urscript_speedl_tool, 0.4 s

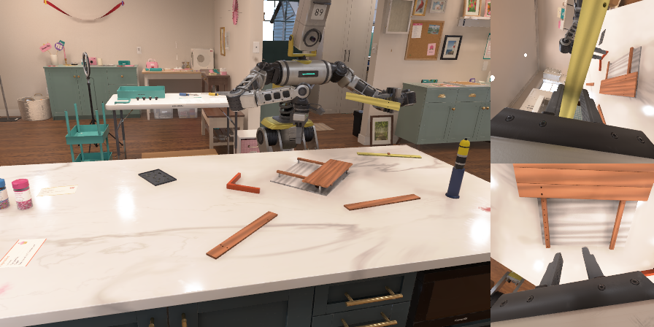R 241 416 1467, 0 100 0, -31 0 -95, 38. L 591 265 1573, -88 0 -47, 0 100 0, 31. Base. Camera 559, 1 34 94, 100 -2 0

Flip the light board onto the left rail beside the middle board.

speedl(in_tool([-0.066, 0.016, -0.001, 0.00, 0.00, 0.14]), a=5) # right
rq_move(168) # right
speedl(in_tool([-0.013, 0.000, 0.067, 0.00, 0.13, 0.00]), a=5) # left
rq_move(206) # left
set_base([-0.037, -0.001, 0.150])
